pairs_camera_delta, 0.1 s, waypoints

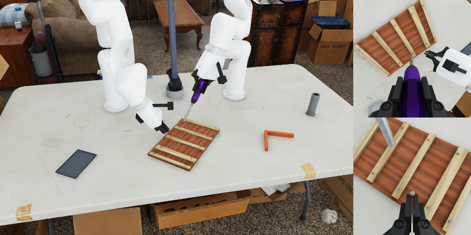R -58 44 1291, 54 63 56, 3 65 -76, 2. L 95 -124 1222, -35 83 44, -80 -2 -60, 27. Camera 861, 0 -83 -56

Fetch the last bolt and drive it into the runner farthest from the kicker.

R: position x=+21 y=+5 z=+11 rotation rx=-4.7 ry=-5.7 rz=-5.6 grip=-2 | L: position x=-16 y=+6 z=-7 rotation rx=-0.1 ry=-0.4 rz=+0.1 grip=-26
